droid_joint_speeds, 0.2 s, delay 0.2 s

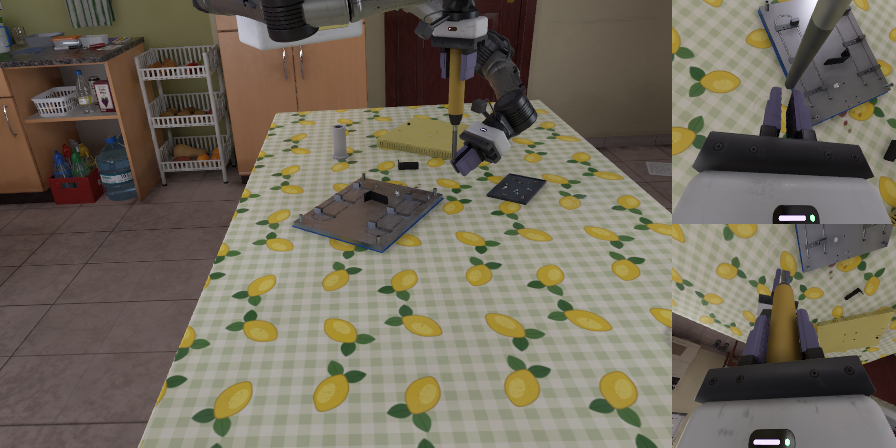R joints 85 -1 -80 69 82 -97 -42, 554 100 318, 0 1 -100, -93 -37 0, 31. L joints 45 35 -61 77 110 -57 -76, 555 119 111, -1 -83 -55, -100 1 1, 11. Torso joints 386. Base. Camera 1434 -613 571, -80 38 -47, 46 89 -6

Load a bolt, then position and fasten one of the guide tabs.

[-0.03, 0.32, 0.04, 0.44, 0.03, -0.07, 0.12, 1.00, 0.09, -0.01, -0.13, 0.02, -0.02, -0.12, 0.62, 0.54, 0.000, 0.000, 0.000, 0.00]
